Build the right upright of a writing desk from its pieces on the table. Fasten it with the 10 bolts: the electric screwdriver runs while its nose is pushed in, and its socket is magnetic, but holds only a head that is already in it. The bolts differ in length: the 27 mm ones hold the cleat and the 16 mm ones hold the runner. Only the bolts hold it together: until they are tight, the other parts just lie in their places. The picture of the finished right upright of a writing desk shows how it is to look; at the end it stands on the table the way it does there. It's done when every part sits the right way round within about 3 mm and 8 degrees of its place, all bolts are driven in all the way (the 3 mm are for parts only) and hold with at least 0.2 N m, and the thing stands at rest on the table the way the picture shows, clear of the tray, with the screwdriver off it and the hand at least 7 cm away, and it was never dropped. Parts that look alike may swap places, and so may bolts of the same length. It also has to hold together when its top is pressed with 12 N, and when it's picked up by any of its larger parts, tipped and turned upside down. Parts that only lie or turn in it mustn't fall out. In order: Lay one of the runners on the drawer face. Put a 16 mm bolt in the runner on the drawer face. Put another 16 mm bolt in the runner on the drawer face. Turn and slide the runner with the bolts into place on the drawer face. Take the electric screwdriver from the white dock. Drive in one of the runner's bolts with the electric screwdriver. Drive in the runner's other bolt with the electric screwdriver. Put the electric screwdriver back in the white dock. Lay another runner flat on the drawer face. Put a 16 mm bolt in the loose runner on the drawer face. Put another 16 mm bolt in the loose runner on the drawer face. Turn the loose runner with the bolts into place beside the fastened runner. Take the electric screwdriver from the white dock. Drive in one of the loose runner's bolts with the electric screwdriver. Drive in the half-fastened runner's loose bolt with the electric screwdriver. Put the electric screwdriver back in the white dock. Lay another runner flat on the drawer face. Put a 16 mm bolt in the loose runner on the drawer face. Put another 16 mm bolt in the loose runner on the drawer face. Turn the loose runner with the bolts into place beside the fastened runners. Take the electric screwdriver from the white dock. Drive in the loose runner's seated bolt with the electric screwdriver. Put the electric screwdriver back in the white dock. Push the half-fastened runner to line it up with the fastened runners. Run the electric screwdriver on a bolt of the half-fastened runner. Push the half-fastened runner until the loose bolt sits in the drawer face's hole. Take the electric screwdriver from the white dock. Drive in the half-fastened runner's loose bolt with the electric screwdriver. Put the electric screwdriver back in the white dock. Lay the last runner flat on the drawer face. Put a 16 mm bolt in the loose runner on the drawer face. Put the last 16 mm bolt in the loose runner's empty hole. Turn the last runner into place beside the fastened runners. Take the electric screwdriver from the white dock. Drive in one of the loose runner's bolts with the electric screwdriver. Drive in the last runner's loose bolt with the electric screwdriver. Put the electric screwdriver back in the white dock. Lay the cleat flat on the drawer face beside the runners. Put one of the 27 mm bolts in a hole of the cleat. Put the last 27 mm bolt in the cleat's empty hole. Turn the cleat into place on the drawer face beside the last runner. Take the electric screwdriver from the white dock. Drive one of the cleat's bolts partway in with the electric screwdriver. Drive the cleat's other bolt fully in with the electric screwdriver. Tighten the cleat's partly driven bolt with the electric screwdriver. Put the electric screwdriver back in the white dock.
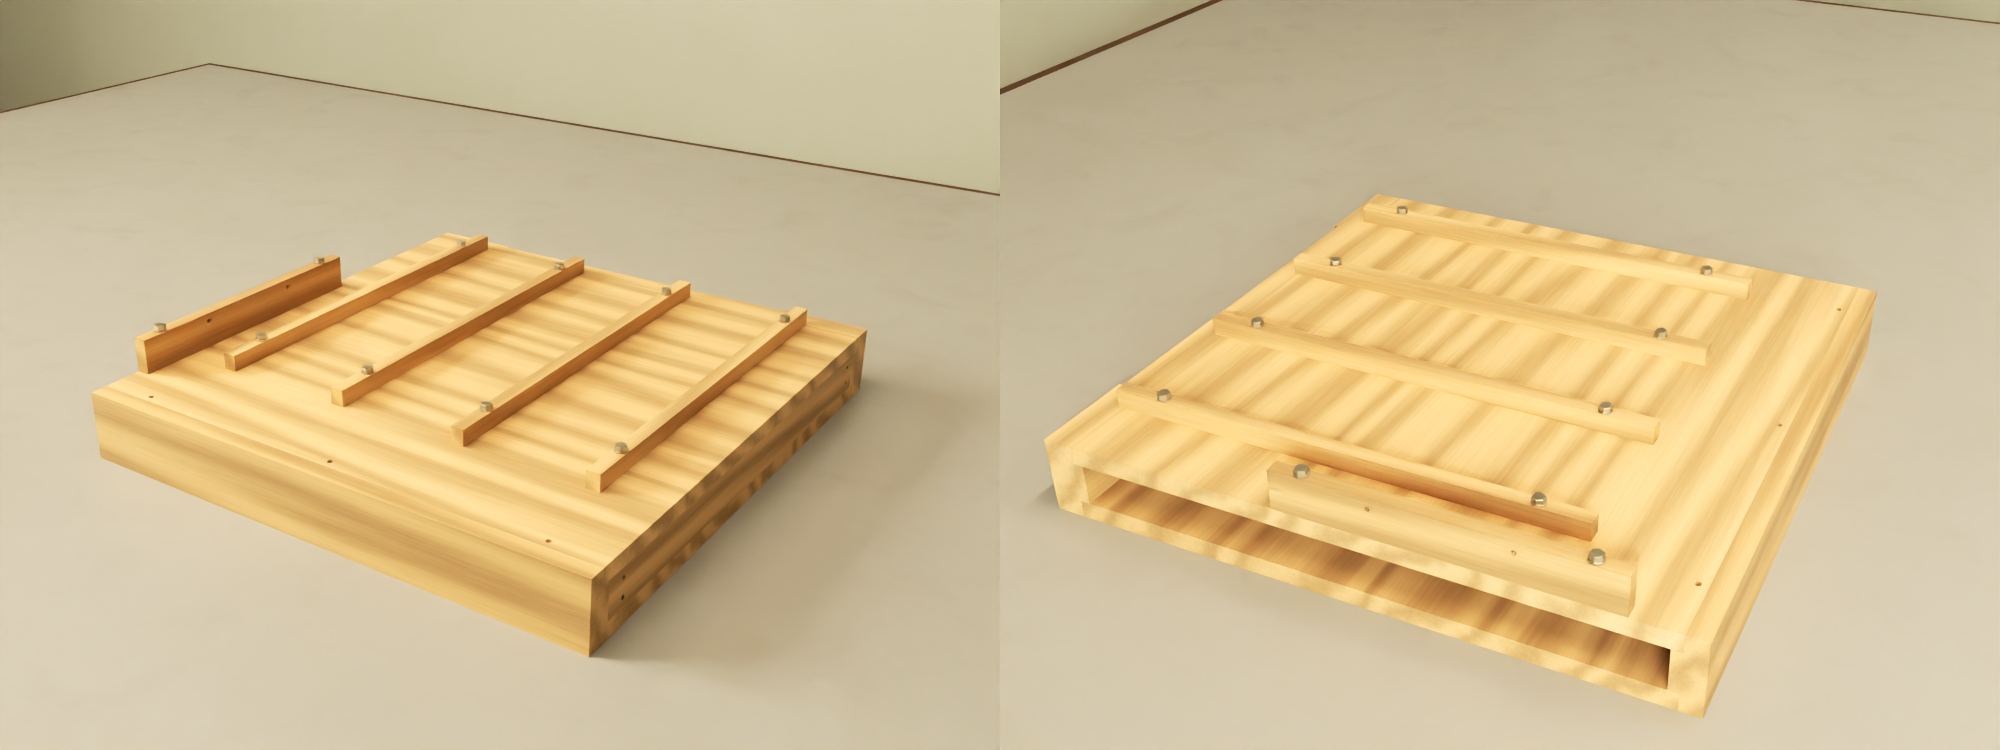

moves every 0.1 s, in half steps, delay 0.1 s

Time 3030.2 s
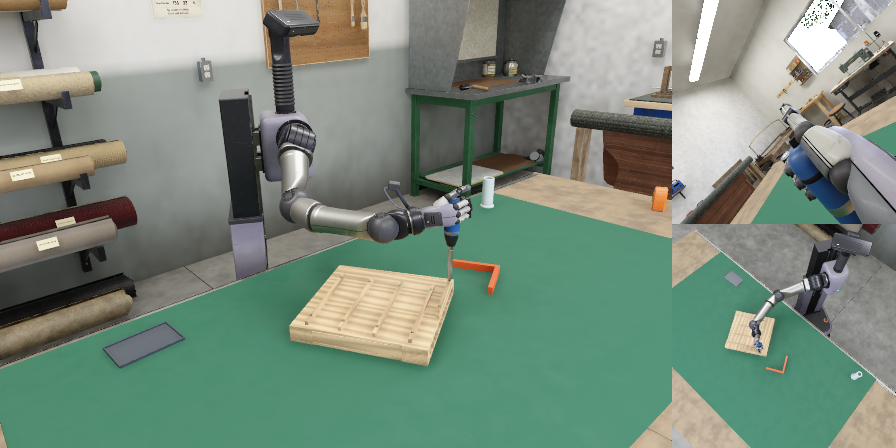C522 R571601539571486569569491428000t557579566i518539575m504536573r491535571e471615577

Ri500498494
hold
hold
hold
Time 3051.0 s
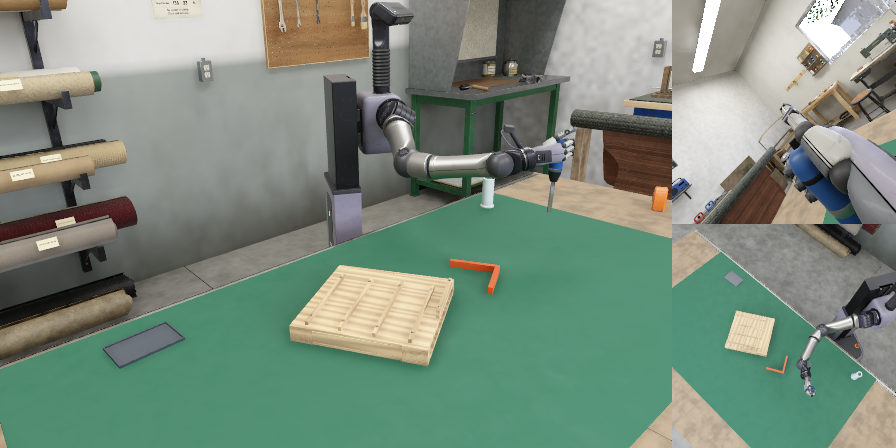C522 R654585603571486569569492428000t557579566i518537575m504534572r491533570e552606639

R489496544500488500500
R481498576500478500500
R477498600500472500500
R472498620500466500500
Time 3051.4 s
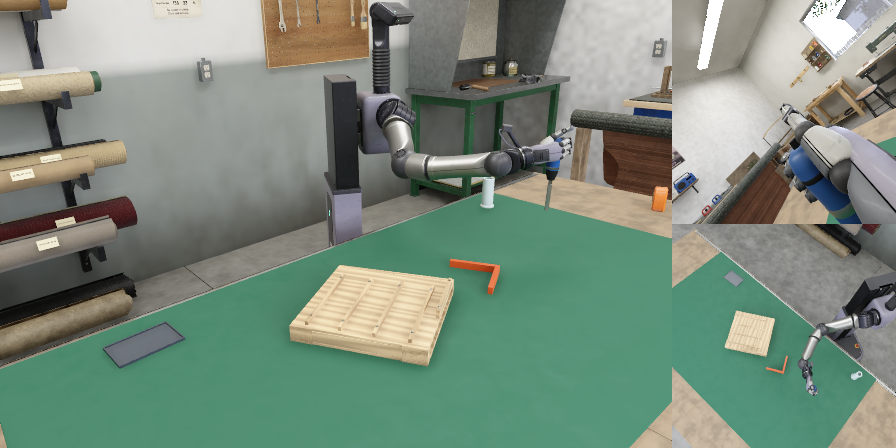C522 R653585608567485573572492431000t557579566i518537575m504534572r491533570e549607640

R471498627500464500500
R470498629500462500500
R469498628500460500500
R471498627498460501500e479520512
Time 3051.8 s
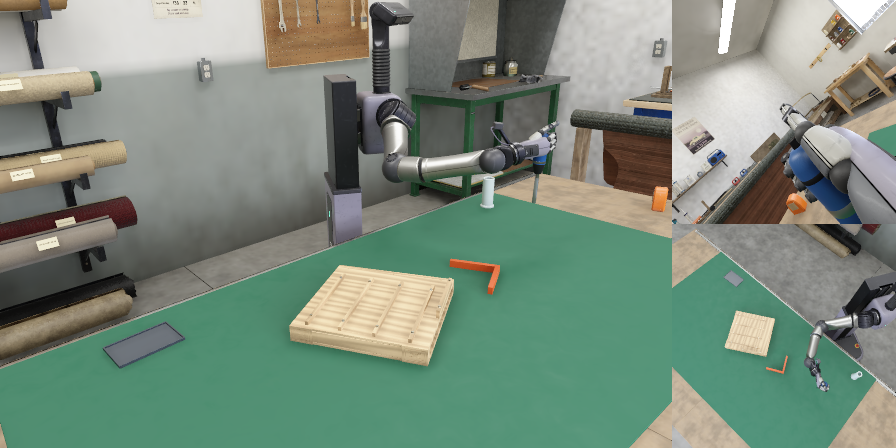C522 R648585628553485584584492446000t557579566i518537575m504534572r491533570e542610642

R471498627500460500500
R470500629499462498500
R468502630499462498500
R468500630499462498500
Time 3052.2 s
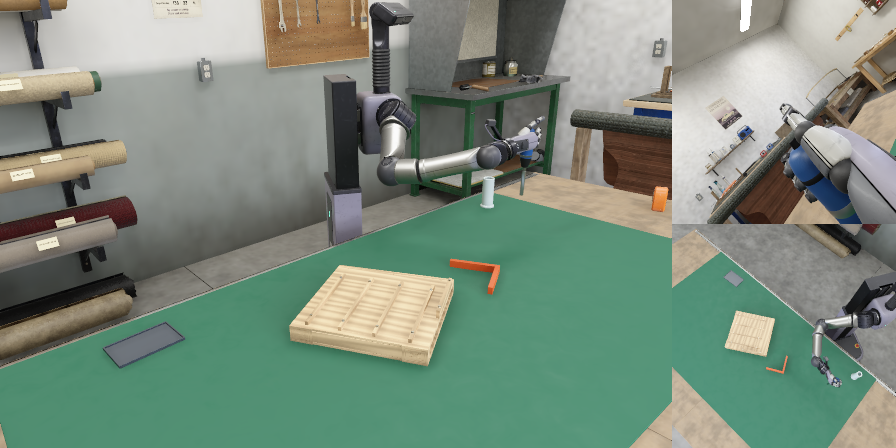C522 R643586648534484593593492464000t557579566i518537575m504534572r491533570e539613643

R468500630498460501500
R470500629500460500500
R473498630500460500500
R472498635500462500500
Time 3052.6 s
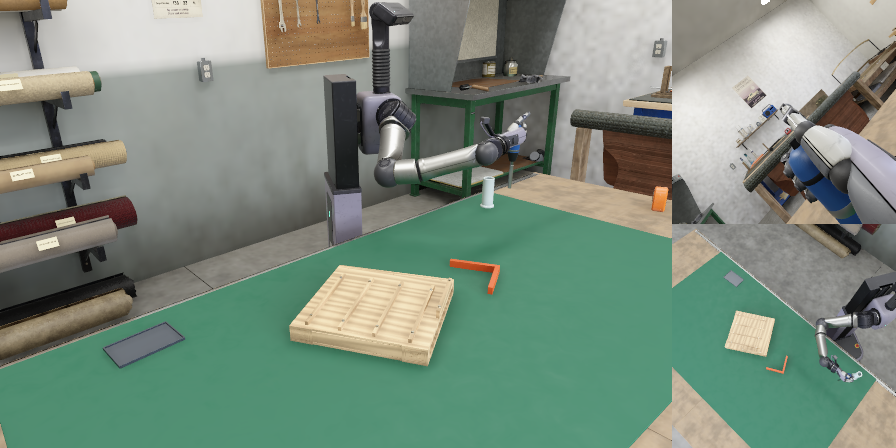C522 R637586668514484598598492484000t557579566i518537575m504534572r491533570e537615644

R471496636499462498500
R470496634499464498500e521500497
R469498628499464498500
R474498608498470501500
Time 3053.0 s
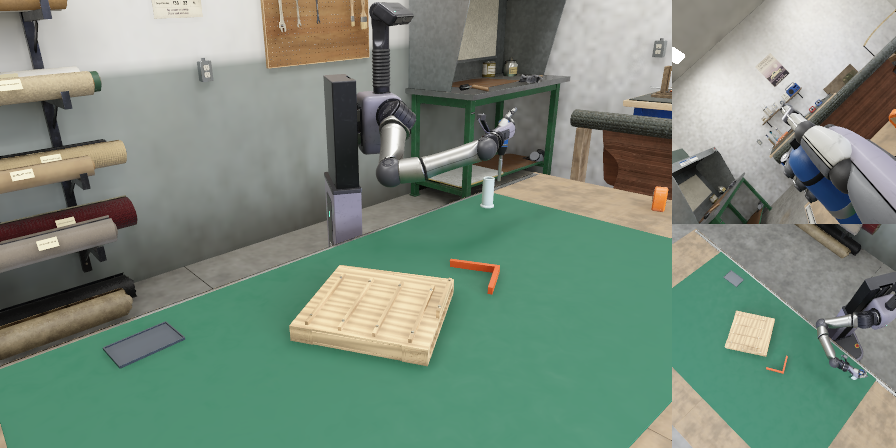C522 R632586689494483598599491505000t557579566i518537575m504534572r491533570e539614644

R477498587498476501500
R485498564498482501500
R488498547499488498500
R493498529499492498500
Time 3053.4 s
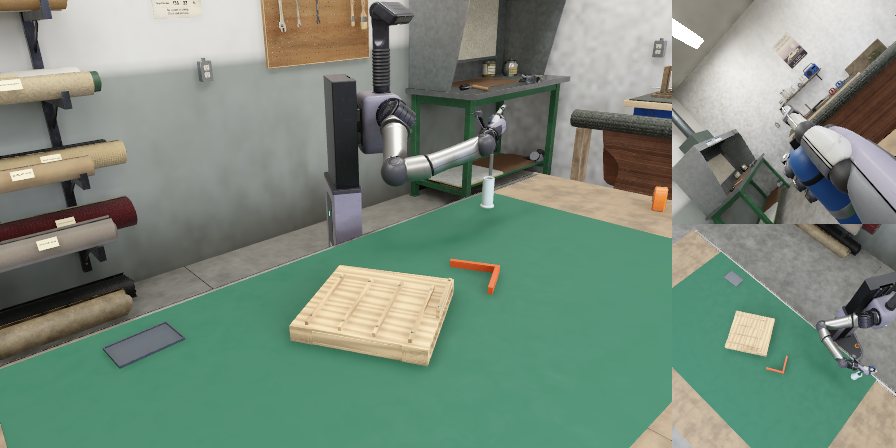C522 R628586704479483596598491519000t557579566i518537575m504534572r491533570e543613643

hold
hold
hold
hold
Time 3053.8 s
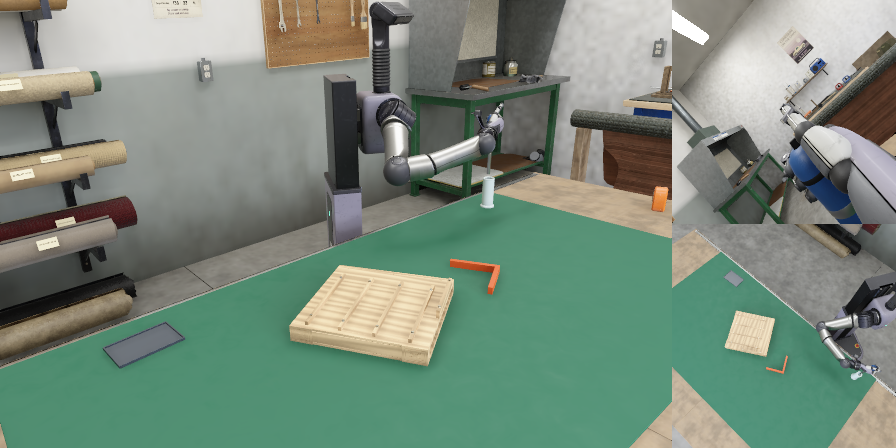C522 R627586707476483596597491523000t557579566i518537575m504534572r491533570e544613643

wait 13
R500506500
R500520500499500498500
R501538497
R502550499
R503558501499500498500
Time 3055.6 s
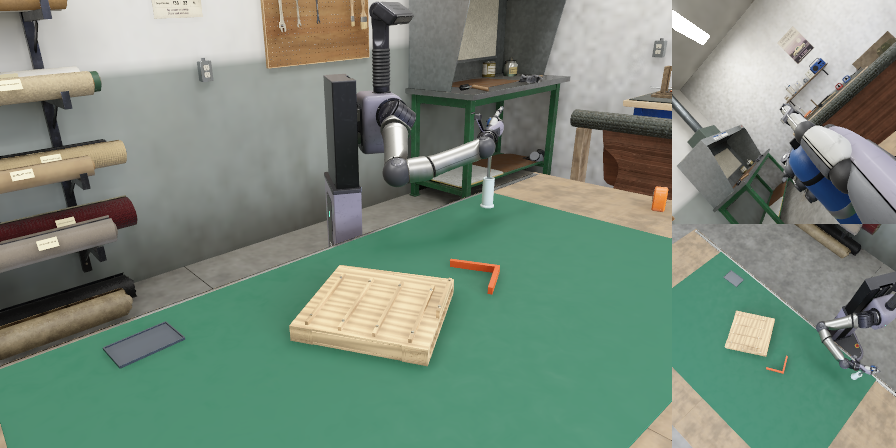C522 R627590706476483596597490523000t557579566i518537575m504534572r491533570e544614643

R501562502e495528513
R499564503
R499566503
R499564503
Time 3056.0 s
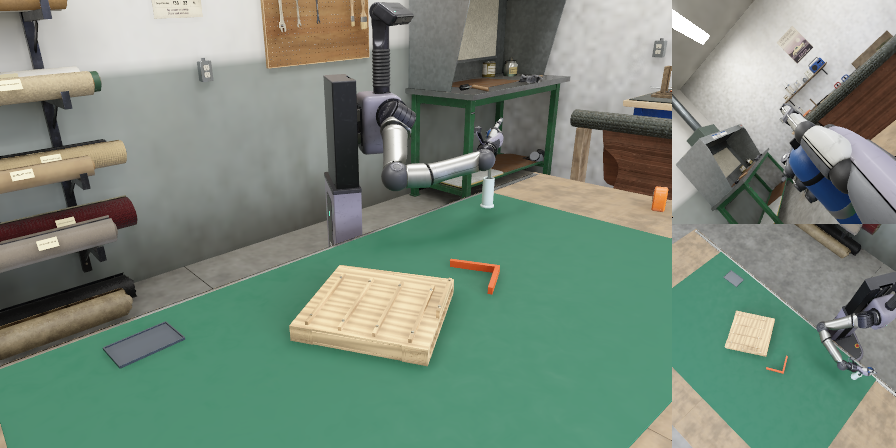C522 R627600706476483596597490523000t557579566i518537575m504534572r491533570e543618645

R501560502
R501548502
R501538502
R499524503
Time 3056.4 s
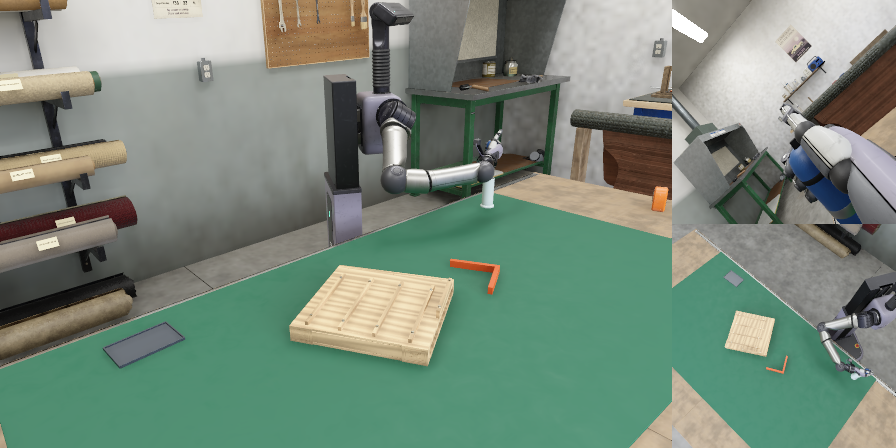C522 R627609706476483596597490523000t557579566i518537575m504534572r491533570e542621647

hold
hold
hold
hold
hold
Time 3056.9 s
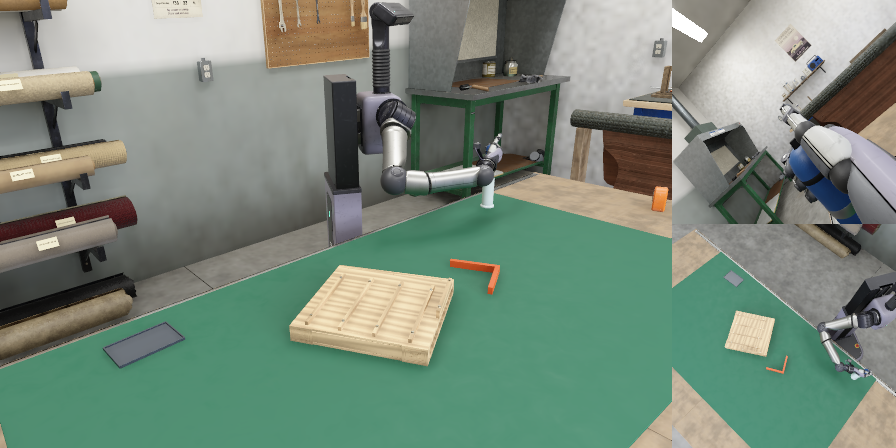C522 R627611706476483596597490523000t557579566i518537575m504534572r491533570e542622647

hold
R501500502
R501504502
R499506503
R499508503
R499508503
R499508503
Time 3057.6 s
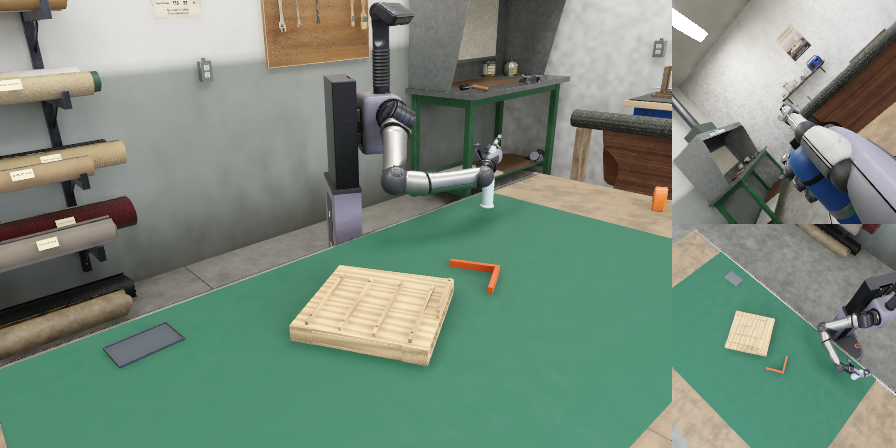C522 R627612706476483596597490523000t557579566i518537575m504534572r491533570e542622647

R499506503
hold
hold
hold
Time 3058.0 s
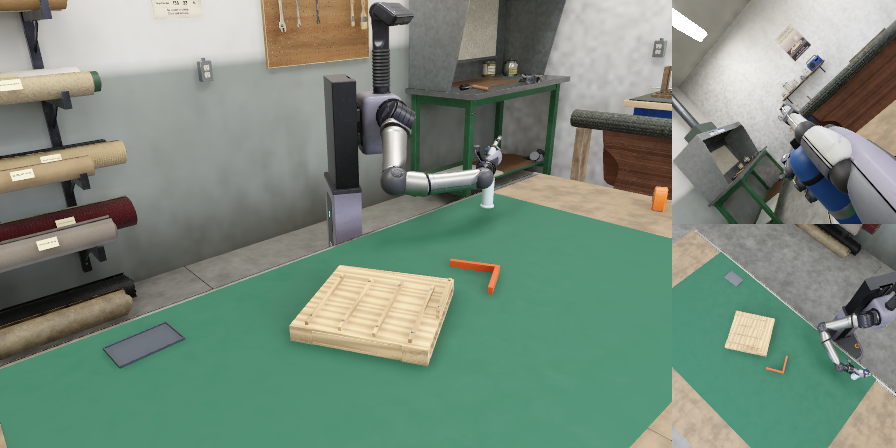C522 R627614706476483596597490523000t557579566i518537575m504534572r491533570e542622648

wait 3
R500500500500500500500i500499496m500500496r500500497
Ri500504502m500506504r500505504
Ri501516510m500518514r499516512
R501498502i502527512m501530518r499526516
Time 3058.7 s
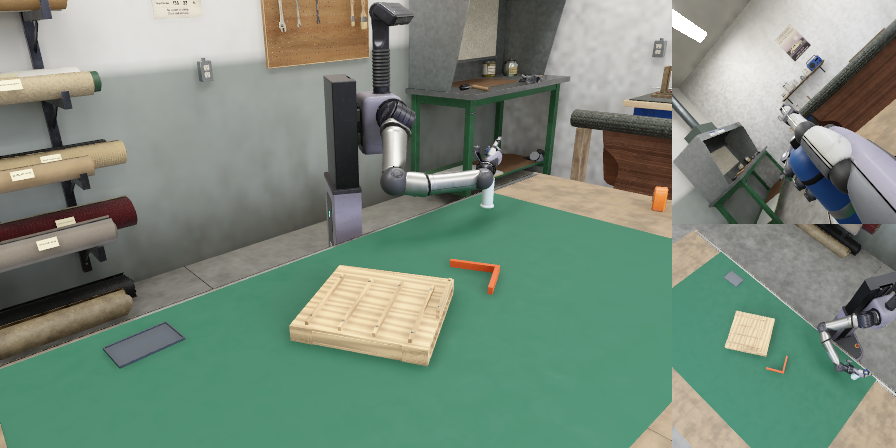C522 R627614706476483595597490523000t556579567i518540577m504537575r491536573e542623648

Rt498501500i501525509m500531516r498526512
Ri500516504m500520508r499516507
Ri500507501m500510502r499510503
Rm500503500
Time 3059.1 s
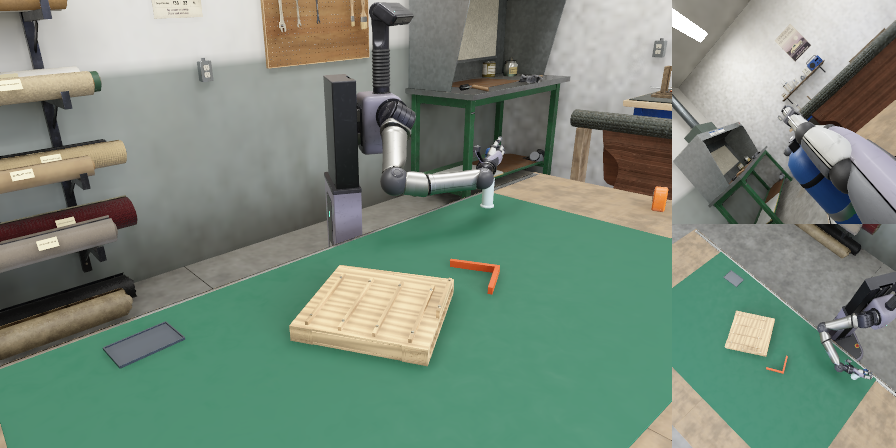C522 R627614706476483596597490523000t554580567i519566588m504569593r489562588e542623648

hold
hold
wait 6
R506498495
R518496486
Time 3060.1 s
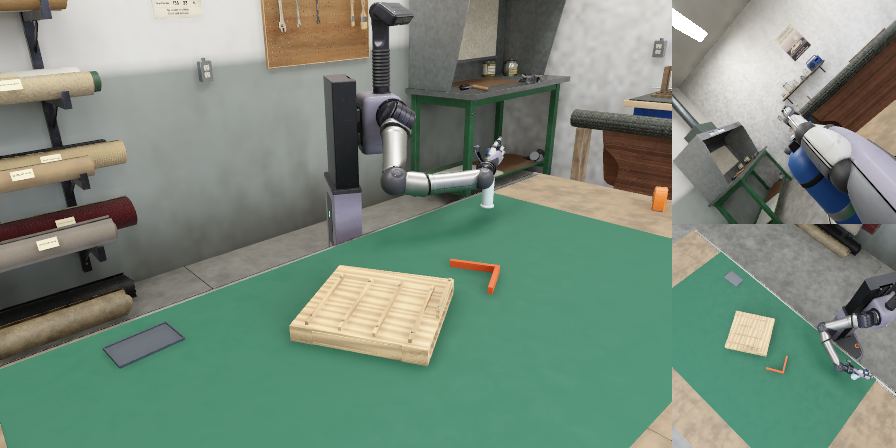C522 R627614706476483596597490523000t554580567i519568588m504571593r488566589e542623648

R528478474
R535454469
R530422474e526474484
R518396486
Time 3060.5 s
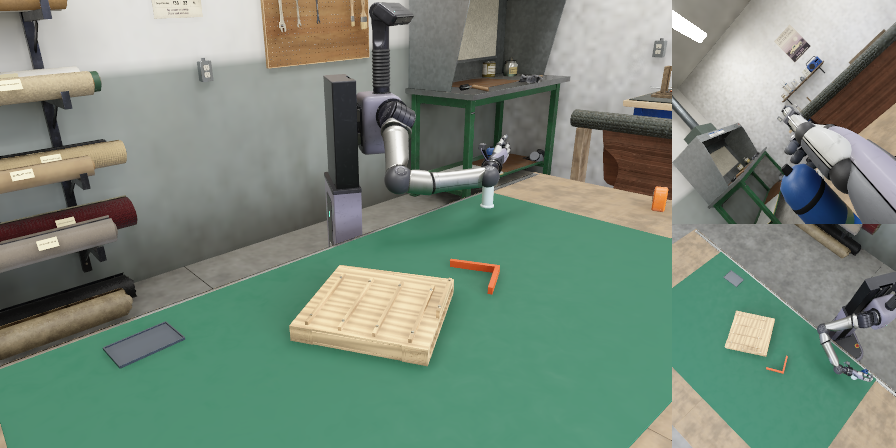C522 R631610702476483596597490523000t554580567i519568588m504571593r488566589e545621646

R506378495
R499372503
R498378505
R501390506
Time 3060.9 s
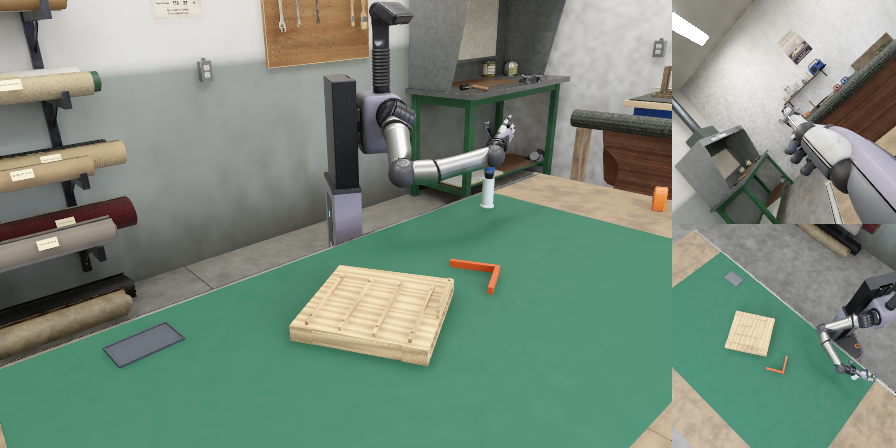C522 R633592701476483596597490523000t554580567i519568588m504571593r488566589e548615643

R501418506
hold
hold
R501492502
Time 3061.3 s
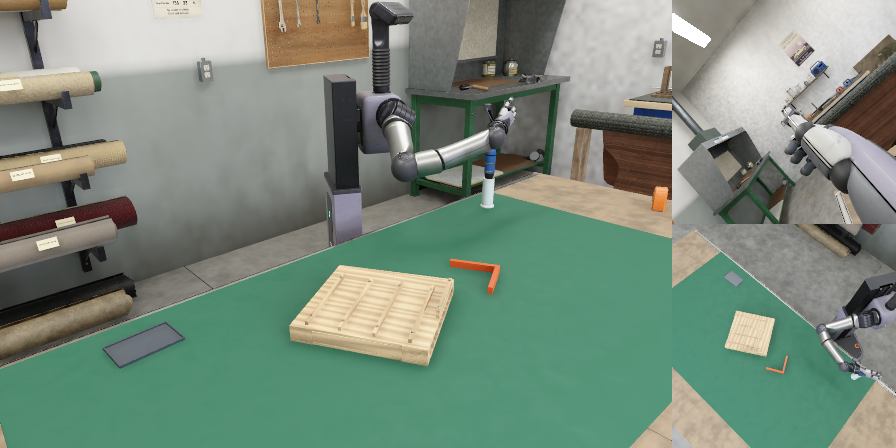C522 R633580701476483596597490523000t554580567i519568588m504571593r488566589e550610641

hold
hold
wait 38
E494500
E473499
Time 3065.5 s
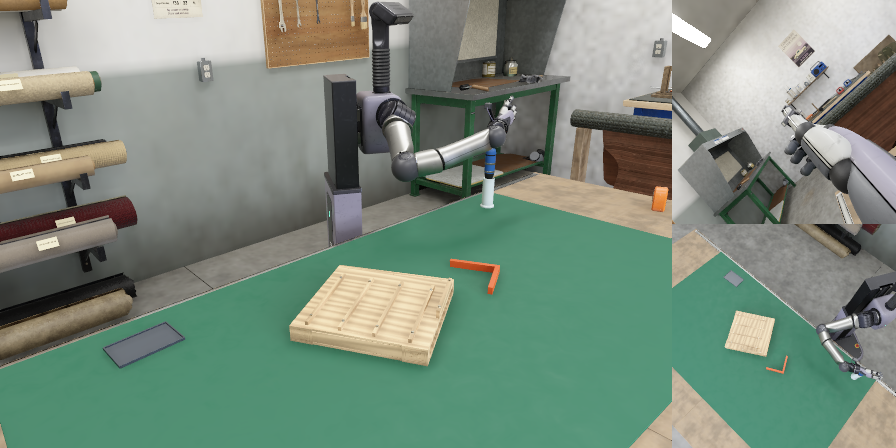C522 R633579701476483595597490523000t554580567i519568588m504571593r488566589e550610641

E441498
E407496
E381495
E367494
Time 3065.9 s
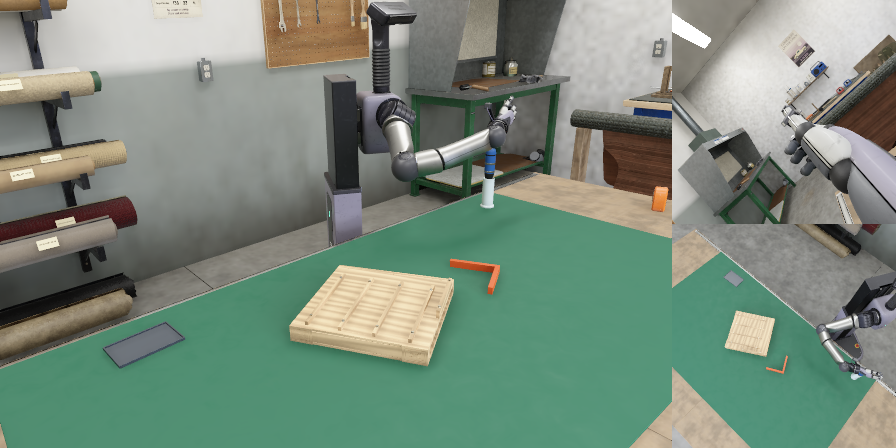C522 R633579701476483595597490523000t554580567i519568588m504571593r488566589e550610641

E370494
E387495
E418497
hold
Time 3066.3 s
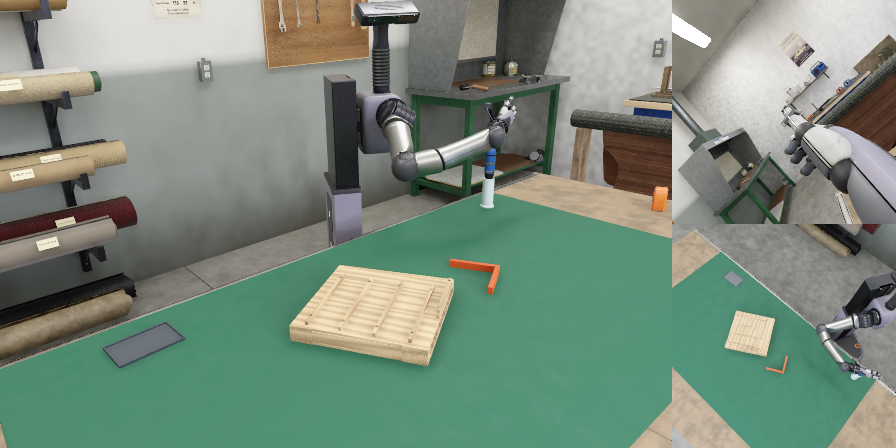C522 R633579701476483595597490523000t554580567i519568588m504571593r488566589e550610641

hold
hold
hold
hold
